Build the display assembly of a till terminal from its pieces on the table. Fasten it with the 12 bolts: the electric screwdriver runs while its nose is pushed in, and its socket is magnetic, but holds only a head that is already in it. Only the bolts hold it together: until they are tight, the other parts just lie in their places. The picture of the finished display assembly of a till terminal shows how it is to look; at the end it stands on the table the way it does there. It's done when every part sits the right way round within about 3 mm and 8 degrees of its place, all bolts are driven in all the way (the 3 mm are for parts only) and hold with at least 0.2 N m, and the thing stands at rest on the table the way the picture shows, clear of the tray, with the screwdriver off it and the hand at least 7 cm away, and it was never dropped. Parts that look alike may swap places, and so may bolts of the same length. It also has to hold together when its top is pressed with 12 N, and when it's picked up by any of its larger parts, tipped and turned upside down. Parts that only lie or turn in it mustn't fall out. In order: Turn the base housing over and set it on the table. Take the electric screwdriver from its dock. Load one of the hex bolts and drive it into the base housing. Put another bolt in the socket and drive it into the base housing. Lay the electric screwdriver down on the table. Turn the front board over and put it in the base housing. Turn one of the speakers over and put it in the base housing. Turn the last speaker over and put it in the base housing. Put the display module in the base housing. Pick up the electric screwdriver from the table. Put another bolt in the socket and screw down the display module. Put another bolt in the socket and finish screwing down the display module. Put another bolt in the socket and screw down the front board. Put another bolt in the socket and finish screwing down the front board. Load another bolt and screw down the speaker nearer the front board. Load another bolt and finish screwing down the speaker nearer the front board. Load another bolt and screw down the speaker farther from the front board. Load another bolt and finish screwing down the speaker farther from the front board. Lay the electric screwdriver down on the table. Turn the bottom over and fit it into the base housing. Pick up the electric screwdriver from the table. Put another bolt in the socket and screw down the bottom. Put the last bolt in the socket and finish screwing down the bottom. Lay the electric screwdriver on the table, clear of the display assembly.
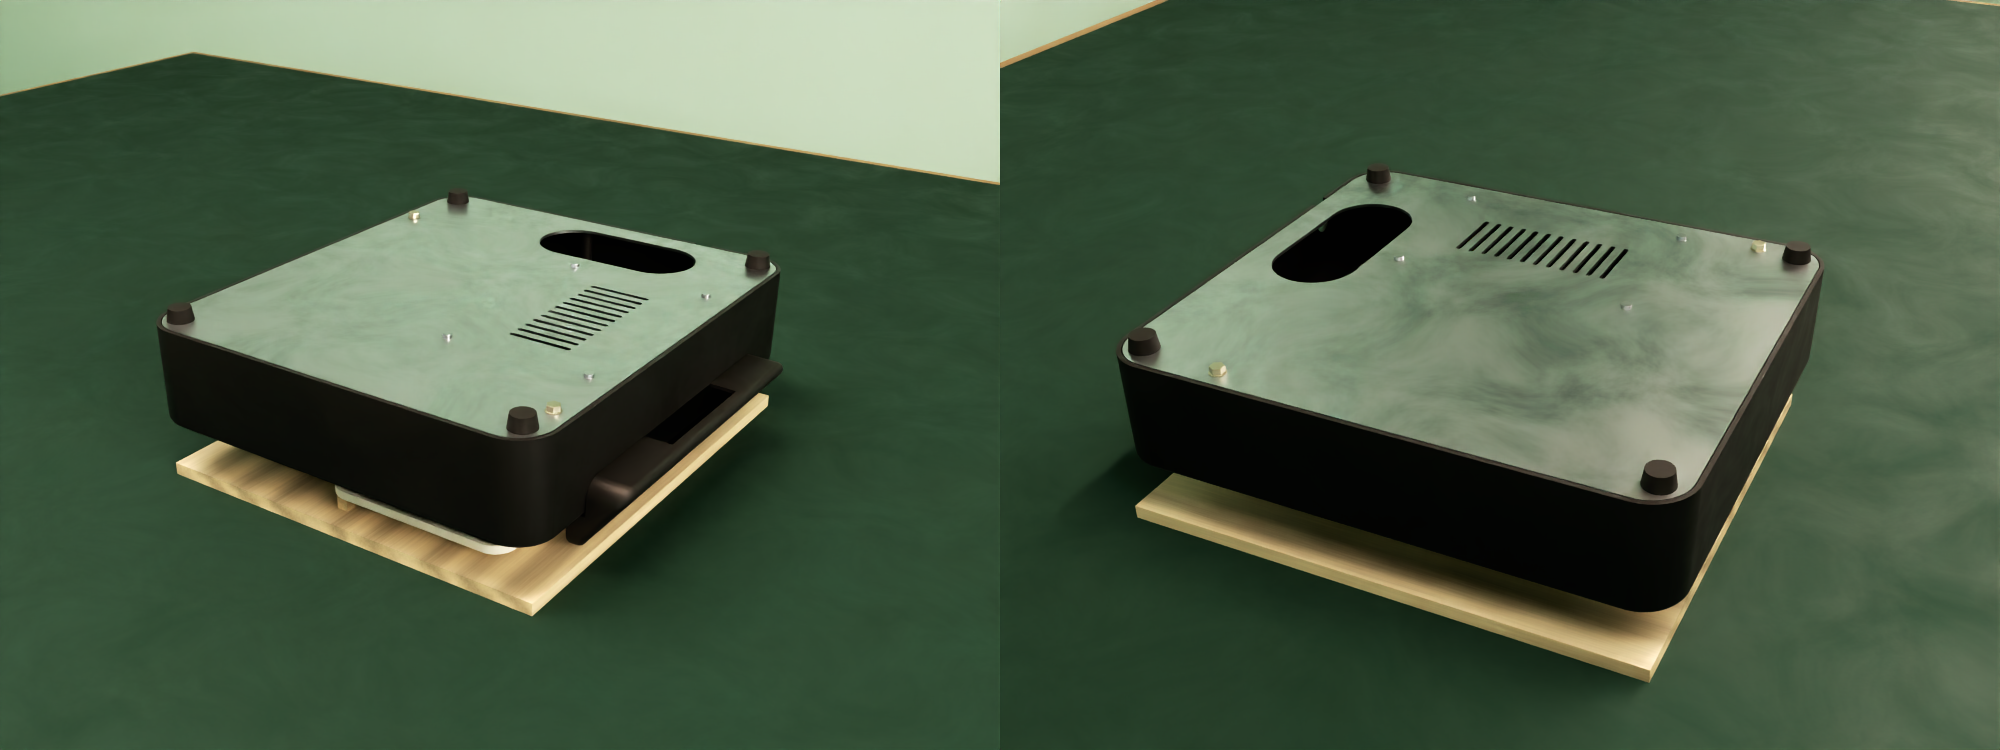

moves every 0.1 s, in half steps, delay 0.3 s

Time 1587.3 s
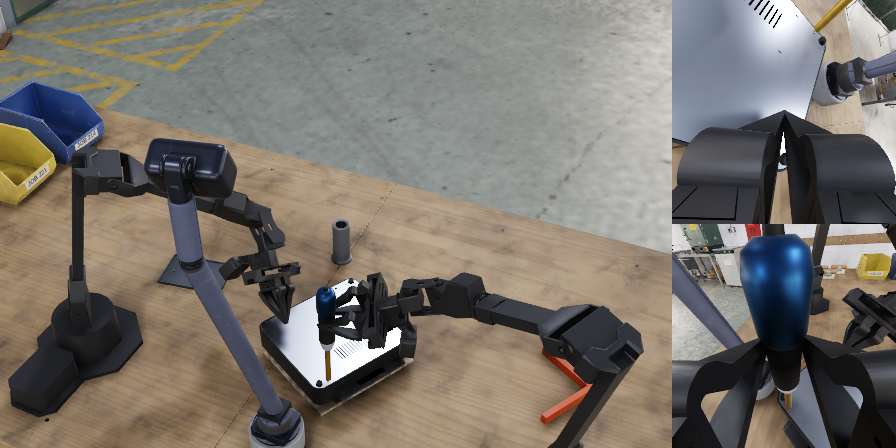C540 R488766506405530510511501599029 L469801537522568430456443430000

R501480514
hold
R499478508
R500478504
hold
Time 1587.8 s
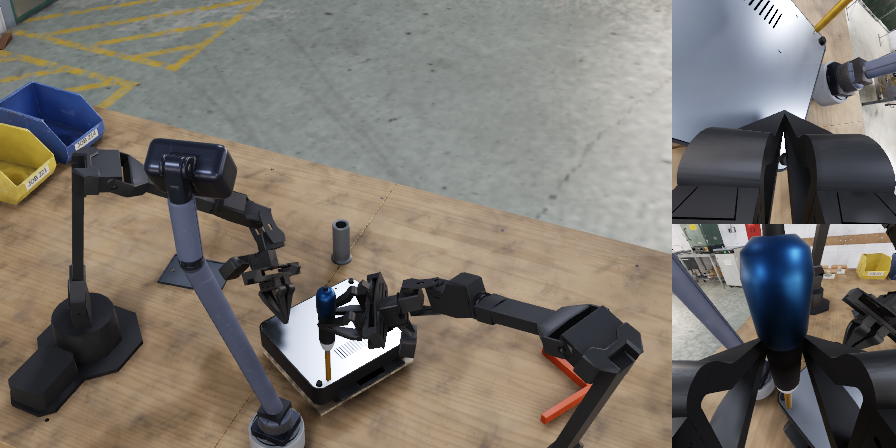C540 R489766506405530509510502599029 L469801537522568430456443430000

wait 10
R500476504
R498470504
R496462502
R496460502
hold
R500466498
R503470494
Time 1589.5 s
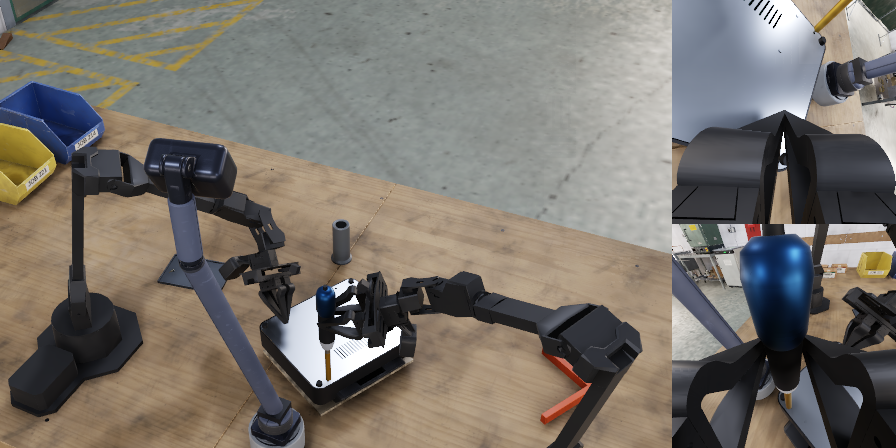C540 R488766506405531509510502599029 L469801537522568430456443430000

R503474494
R501476494
R501478494
R499476492
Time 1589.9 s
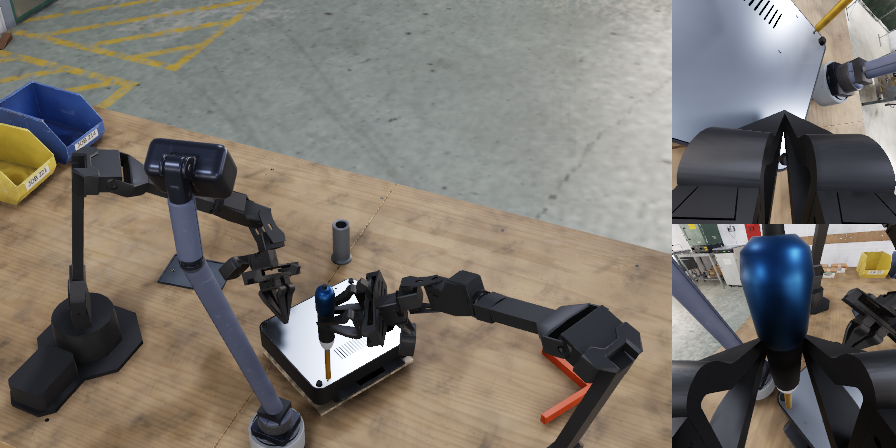C540 R488765506405531509510502599029 L469801537522568430456443430000

hold
hold
R500476500
R501478508
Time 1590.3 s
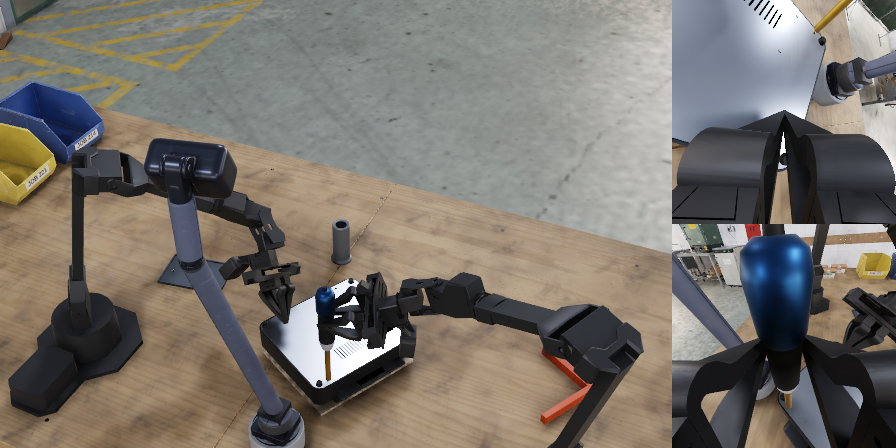C540 R488766505405531510511501599029 L469801537522568430456443430000

R501480510
hold
R498478504
R494474495
R495472493
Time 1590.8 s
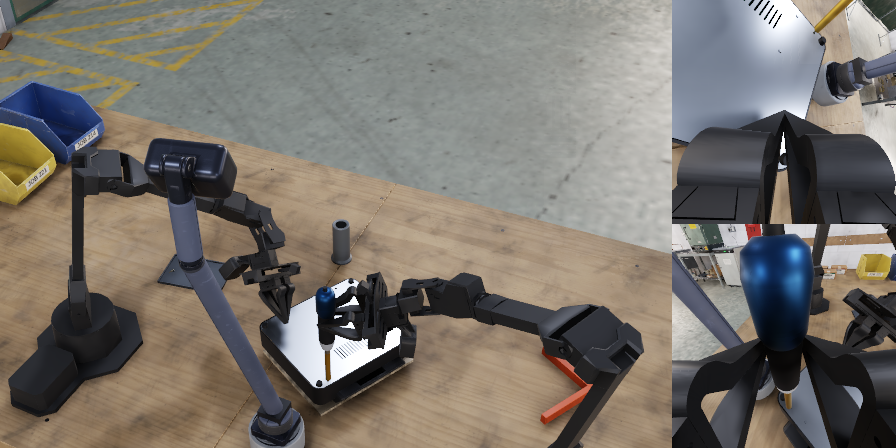C540 R489766506405530510510501599029 L469801537522568430456443430000

hold
R498476500
R499478510
R501478512
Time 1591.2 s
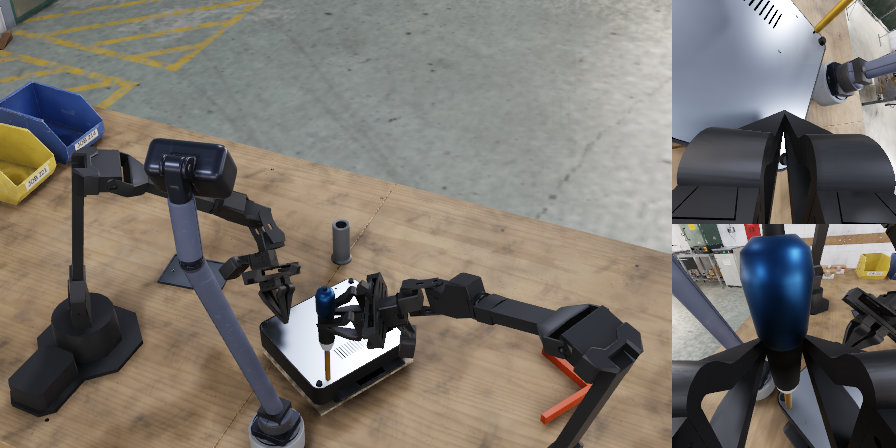C540 R488766506405531510511501599029 L469801537522568430456443430000

hold
R499478510
R499476506
hold
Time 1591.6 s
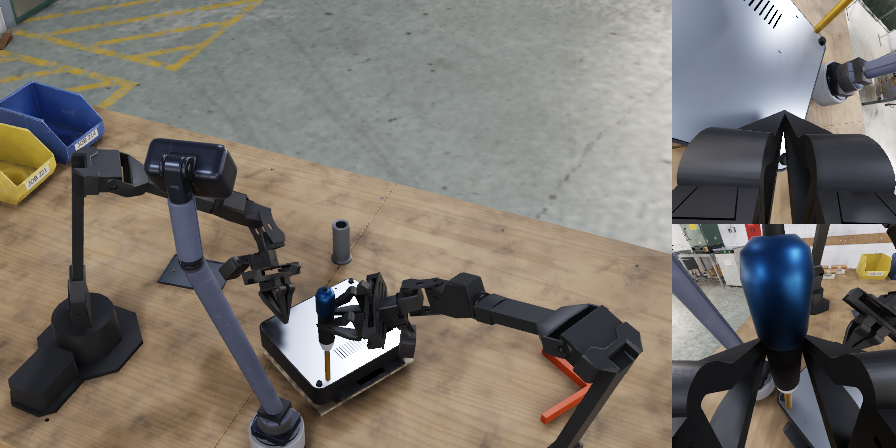C540 R488766506405530509510502599029 L469801537522568430456443430000

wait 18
R502480502
R504484496
R504488496
R506490497 L506484501
R506492497
R506494499
R506496499
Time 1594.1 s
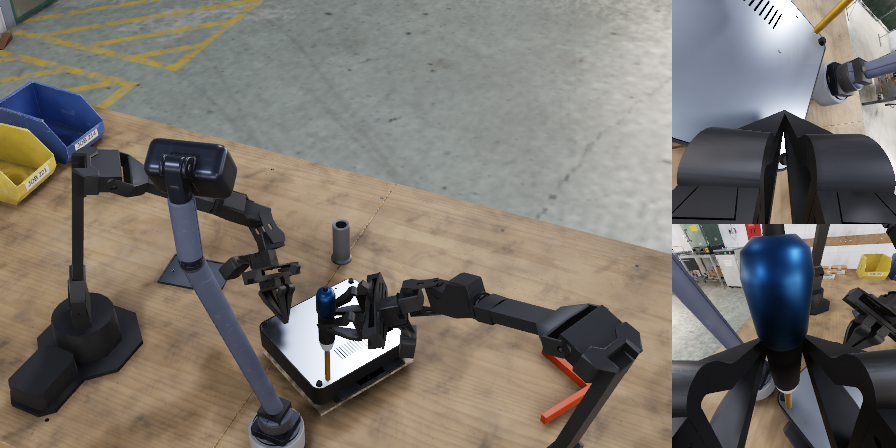C540 R489766506405530509510501599029 L469801537522568430456443430000

R506498499
R506500499
R504500498
R504500498
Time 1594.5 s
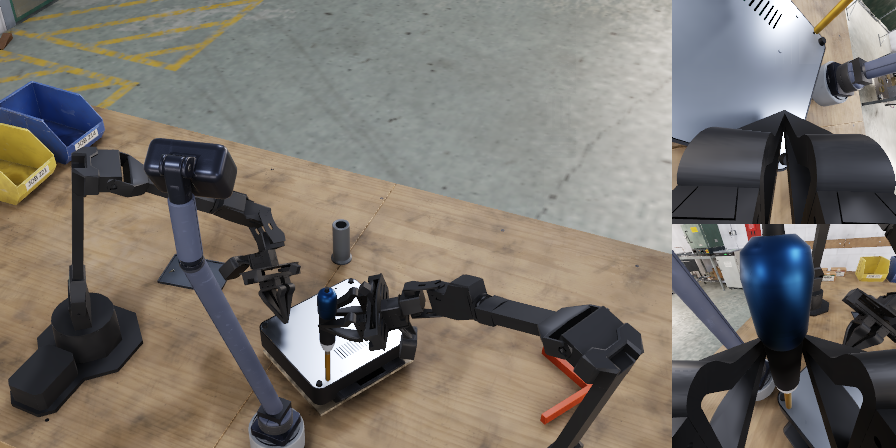C540 R489766505405529510511501599029 L469801537522568430456443430000

R504502498
hold
R504502498
R504504498
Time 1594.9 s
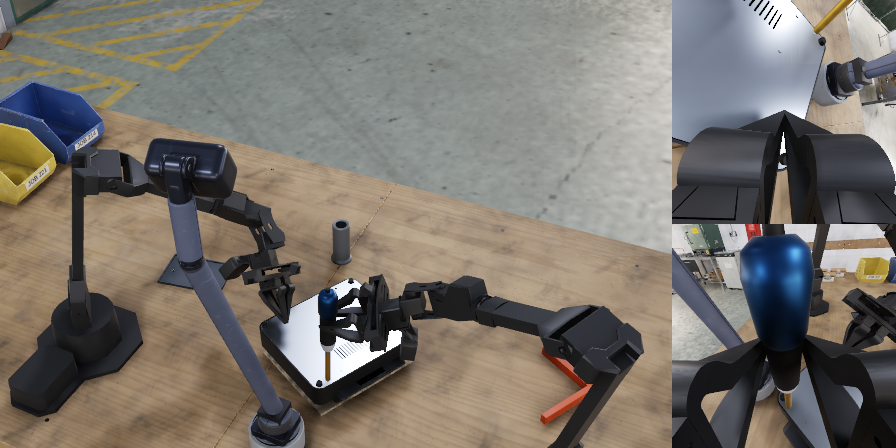C540 R489766505405528510511501599029 L469800537522568430456443430000

R504506498
R504506498
R504508498
R504508498
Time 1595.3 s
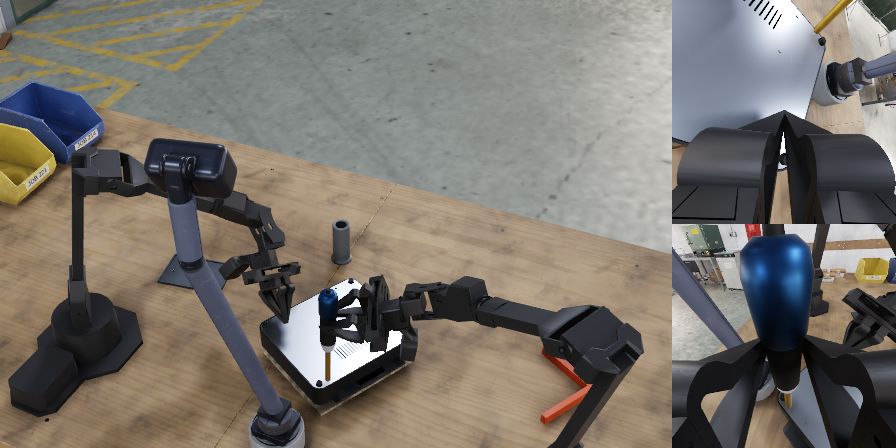C540 R489767505404528510511500599029 L469800537522568430456443430000

R506510499
hold
R506512499
R504512500
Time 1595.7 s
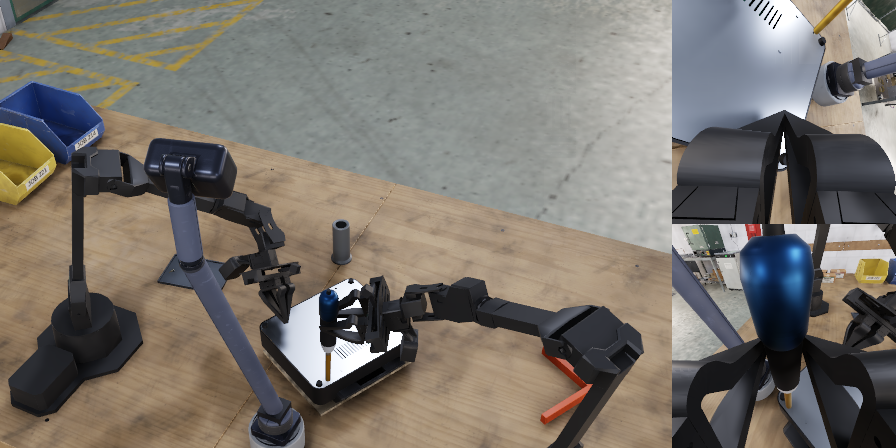C540 R489767505404527510511500599029 L469800537522568430456443430000

R502514500498500496500
R500514502
R500512504
R498512504497500494500
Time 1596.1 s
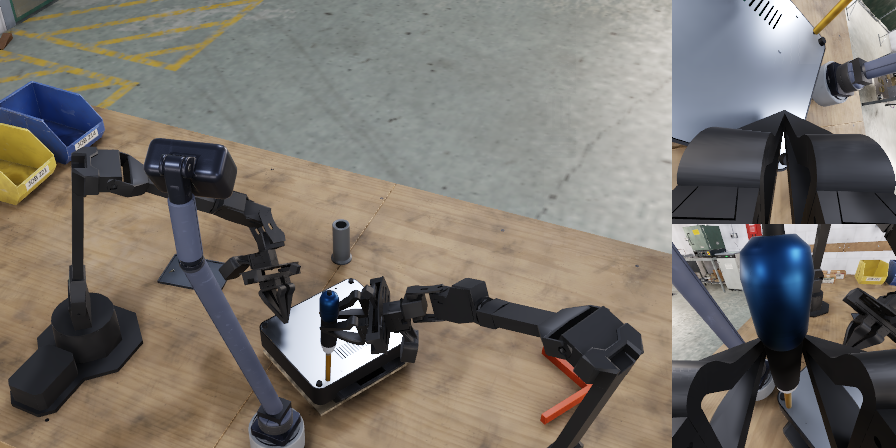C540 R490767505404527510511500599029 L469800537522568430456443430000

R498512504
hold
R498514502499500494500
hold
